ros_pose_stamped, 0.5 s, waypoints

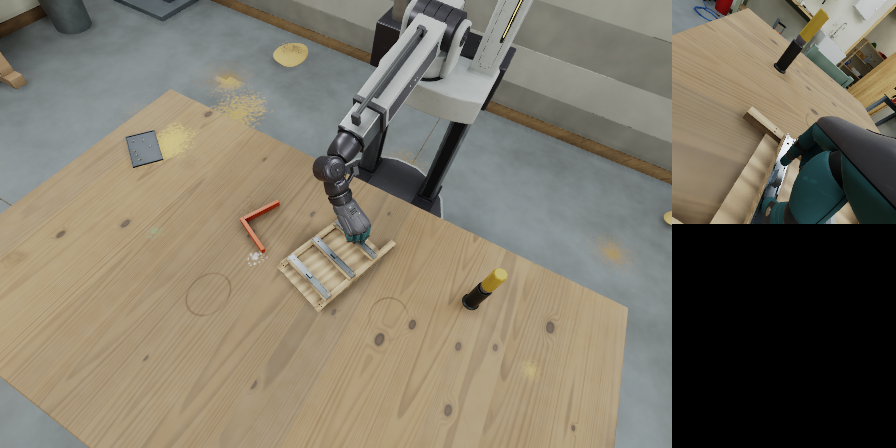R 590 73 42, 2 3 -100, 30 95 4, 22, tips 15 19 122, 16 76 123, 6 36 86, -9 31 78, -18 32 70. Base. Camera 1120 234 943, -50 -21 -84, -50 86 7
pose: {position: {x: 0.5899, y: 0.0731, z: 0.0424}, orientation: {x: 0.150, y: 0.988, z: 0.018, w: 0.009}}
gripper: {position: 0.0219}
thumb: {thumb_x: 0.0148, thumb_y: 0.0189, thumb_z: 0.1216}
index: {index_x: 0.0155, index_y: 0.0756, index_z: 0.1229}
middle: {middle_x: 0.0062, middle_y: 0.0359, middle_z: 0.0863}
ring: {ring_x: -0.0088, ring_y: 0.0312, ring_z: 0.0779}
little: {little_x: -0.0180, little_y: 0.0323, little_z: 0.0701}
base: {forward: 0.0000, left: 0.0000, turn_left: 0.000}

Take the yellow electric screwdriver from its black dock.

pose: {position: {x: 0.5892, y: 0.0729, z: 0.0671}, orientation: {x: 0.150, y: 0.988, z: 0.018, w: 0.009}}
gripper: {position: 0.0224}
thumb: {thumb_x: 0.0146, thumb_y: 0.0198, thumb_z: 0.1224}
index: {index_x: 0.0154, index_y: 0.0755, index_z: 0.1229}
middle: {middle_x: 0.0061, middle_y: 0.0360, middle_z: 0.0865}
ring: {ring_x: -0.0088, ring_y: 0.0311, ring_z: 0.0776}
little: {little_x: -0.0177, little_y: 0.0320, little_z: 0.0699}
base: {forward: 0.0000, left: 0.0001, turn_left: 0.000}
